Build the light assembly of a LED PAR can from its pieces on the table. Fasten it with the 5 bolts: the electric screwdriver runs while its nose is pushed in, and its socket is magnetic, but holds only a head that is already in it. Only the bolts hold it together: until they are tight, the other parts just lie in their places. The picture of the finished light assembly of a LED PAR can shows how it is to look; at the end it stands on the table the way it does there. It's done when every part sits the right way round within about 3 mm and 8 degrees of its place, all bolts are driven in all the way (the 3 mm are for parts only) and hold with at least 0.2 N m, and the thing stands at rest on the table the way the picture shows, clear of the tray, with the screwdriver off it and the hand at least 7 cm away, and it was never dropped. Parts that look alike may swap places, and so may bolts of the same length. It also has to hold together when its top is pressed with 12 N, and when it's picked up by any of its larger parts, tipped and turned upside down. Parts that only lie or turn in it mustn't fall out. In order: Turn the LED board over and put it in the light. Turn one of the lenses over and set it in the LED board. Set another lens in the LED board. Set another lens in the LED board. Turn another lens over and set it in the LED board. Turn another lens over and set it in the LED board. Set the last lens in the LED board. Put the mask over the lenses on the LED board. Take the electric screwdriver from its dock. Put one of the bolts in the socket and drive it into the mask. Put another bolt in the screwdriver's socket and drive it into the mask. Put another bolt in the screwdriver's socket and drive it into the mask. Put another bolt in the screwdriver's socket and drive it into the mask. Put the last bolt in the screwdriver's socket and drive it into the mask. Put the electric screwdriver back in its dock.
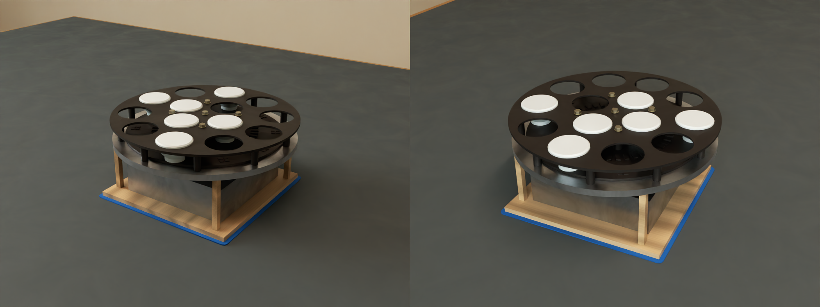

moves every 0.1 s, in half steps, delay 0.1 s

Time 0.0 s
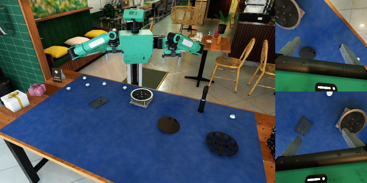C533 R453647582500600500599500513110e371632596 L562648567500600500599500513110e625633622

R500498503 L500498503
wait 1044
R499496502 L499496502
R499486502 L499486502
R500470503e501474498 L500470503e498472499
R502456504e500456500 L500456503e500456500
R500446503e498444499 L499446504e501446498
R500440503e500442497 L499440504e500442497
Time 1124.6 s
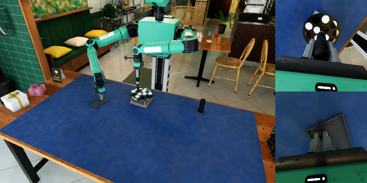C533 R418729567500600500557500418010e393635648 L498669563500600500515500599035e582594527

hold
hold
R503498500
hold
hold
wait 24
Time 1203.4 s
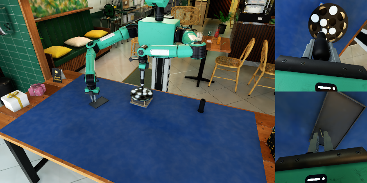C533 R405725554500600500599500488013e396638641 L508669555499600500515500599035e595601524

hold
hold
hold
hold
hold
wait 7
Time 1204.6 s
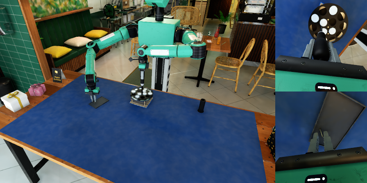C533 R405725554500600500599500488013e396638641 L508669555499600500515500599035e595601524

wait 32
R502498501500500500497
R502500501500502500500
R503502500
R504506498502504501500
R503508500500504503500
R503508500499504502500
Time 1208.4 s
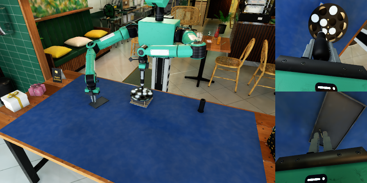C533 R406726554500600500599500486010e397639641 L508669555499600500515500599035e595601524

R502506501
R502506501500502500500
R502508501
R503506500
R503504500
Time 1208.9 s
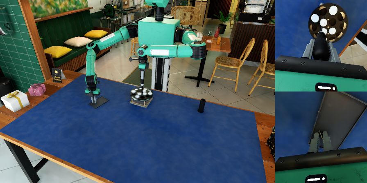C533 R406729554500600500599500484010e397640640 L508669555499600500515500599035e595601524

R503502500
R502502501
R502498501
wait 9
R502498501500500500489
hold
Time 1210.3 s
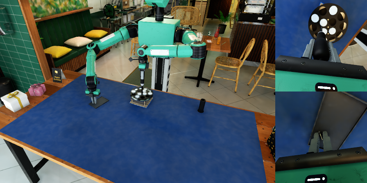C533 R406729554500600500599500485010e397640640 L508669555499600500515500599035e595601524

hold
hold
hold
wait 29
R503494500 L503506502
R504488498498502499500 L503498502
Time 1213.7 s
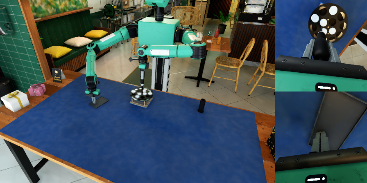C533 R406729554500600500599500485001e397640640 L508669555499600500515500599035e595601524

R508476499498508493500 L500486503500498500500
R517464498496518486500 L497472500500496500500
R524460496495528478500 L485462496502492501500
R535462495492534471500 L473456492502488501500
R542466492493538467500 L463462488500484500500
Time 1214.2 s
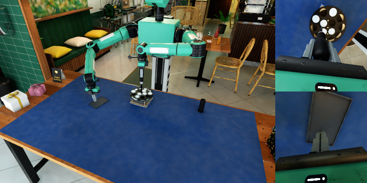C533 R409722553512599496594487470001e396638643 L505663554499600501511499599035e594599525

R545470492496540463500 L456470485497482500500
R549472490497540462500 L451476484499480502500
R552474490498538460500 L448480482500480500500
R552472490501538460500 L448480482500480500500
R552474493504536460500 L448482482499480502500
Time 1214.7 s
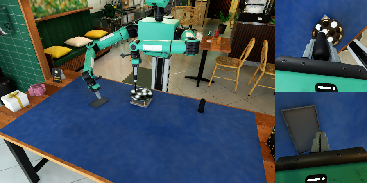C533 R423714550543589483565456438001e395641650 L491656549500600500492500600035e581595527

R552476493507534459500 L448484482499480502500
R553478491508534458500 L448486482499480502500
R554478490511532458500 L447486480500480500500
R554478490511530458500 L448488482500480500500
R553478488514528457500 L448490484499480502500
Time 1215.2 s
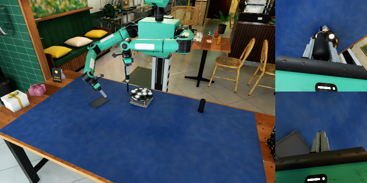C533 R436709547567569473523446419001e396647653 L476653544500600500473500596035e569594530

R552478490515526456500 L451492484499482502500
R553480491516524454500 L462494487499486502500
R552482490519522454500 L473498492500490500500
R553482488519518454500 L487498497500494500500
R553482488519516454500e522532489
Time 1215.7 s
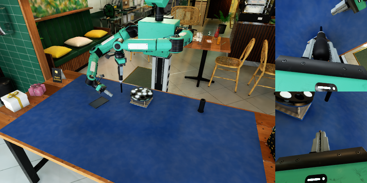C533 R449704544584543466485459410001e401655653 L466653541500600500462500593035e560595533

R551482487522516453500
R551482487523512452500 L504496501499500502500
R548482487522510453500
R544486489522508456500
R536486490517504462500
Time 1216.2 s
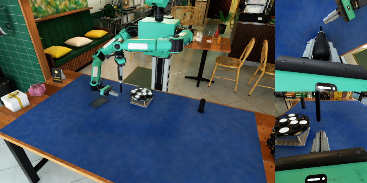C533 R462700541592513462463490408001e407665650 L466653540499600500462500592035e560594533

R526490493511502473500
R515494497506502487500
R508496499
R503498500500500500500
R502498501
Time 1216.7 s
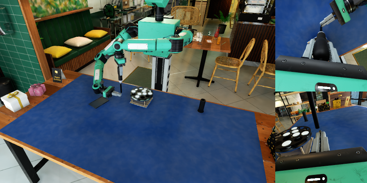C533 R465699539592503462462500408001e410668649 L466653541499600500462500592035e560594533

hold
hold
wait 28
L498498499
L492502497
L491504498
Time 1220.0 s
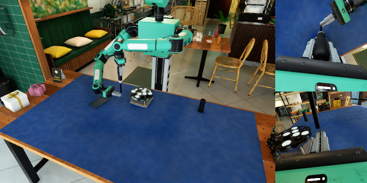C533 R465699539592503462462500408001e410668649 L465653540499600500462500592035e559595534

hold
L502498501
L504500501
hold
L503500500
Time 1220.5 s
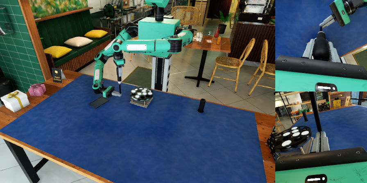C533 R465699539592503462462500408001e410668649 L465655540499600499462500592035e558596534

L502500501503510500500
L502500501502524501500
L503500502500534500500
L504498501500536500500
L504498501502536501500
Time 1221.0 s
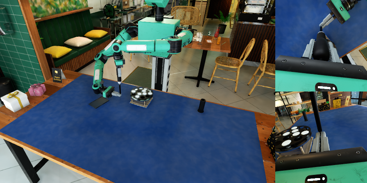C533 R465699539592503462462500408001e410668649 L464655540500600500483500598035e558596534

L503500500502536501500
L503500500500536500500
L503500502500536500500
L503500502500536500500
L503500502500536500500
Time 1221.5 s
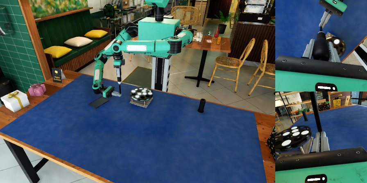C533 R465699539592503462462500408001e410668649 L464655539500600500516500599035e558597534

L503498502502518501500
L503498502502490501500
L503498502502478501500
hold
hold
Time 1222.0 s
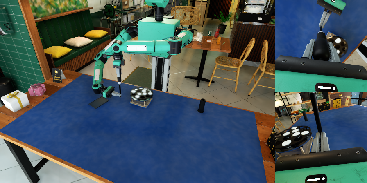C533 R465699539592503462462500408001e410668649 L464655539500600500515500599035e558597534

hold
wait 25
R503496500500500500515
R503496500500500500512
hold
hold
